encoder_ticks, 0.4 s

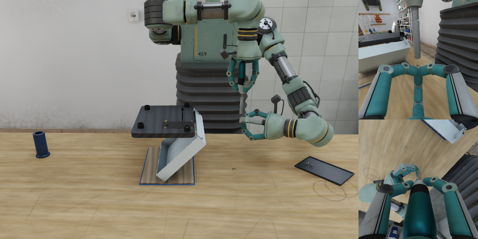R joints 104 1 -90 85 -113 111 45, 459 82 249, 0 1 -100, -100 -5 0, 23, tips 0 -18 146, 22 7 147, -13 10 146. L joints 43 21 -30 63 -108 134 162, 457 79 126, -49 -87 -8, -79 41 46, 0, tips 0 8 131, 7 -4 131, -6 -4 131. Torso joints 319. Base. Camera 1416 -90 515, -93 -4 -37, -4 100 -1
3232,2063,1029,3020,768,3311,2561,23,0,-18,146,22,7,147,-13,10,146,2536,2288,1706,2760,815,3574,3889,0,0,8,131,7,-4,131,-6,-4,131,319,0,0,2048

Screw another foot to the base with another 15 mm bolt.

3227,2063,1026,3023,765,3307,2561,8,0,7,131,-13,-11,121,16,-7,121,2535,2288,1707,2761,815,3574,3895,0,0,7,131,4,-2,129,-4,-3,130,319,0,0,2048
